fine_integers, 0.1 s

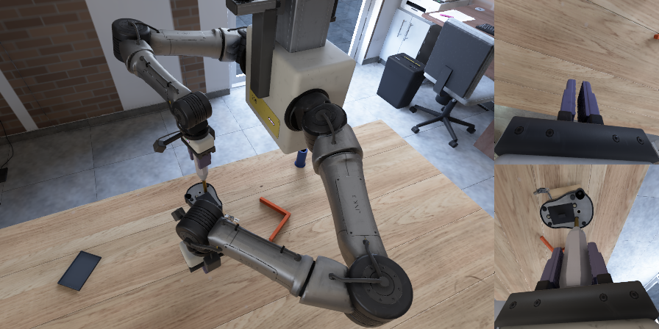R 323 75 1084, -2 -1 -100, 25 -97 1, 34. L 399 349 1020, 0 0 -100, -99 -13 0, 8. Base. Camera 448 664 1701, -29 -62 -73, -92 40 2
32255,7460,108414,31080,3886,-313,3381,39888,34887,101975,23569,-20763,78,800,0,0,0

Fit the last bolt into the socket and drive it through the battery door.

32245,7465,107933,31032,3881,-213,12,39886,34881,101982,23559,-20758,64,900,10,0,0
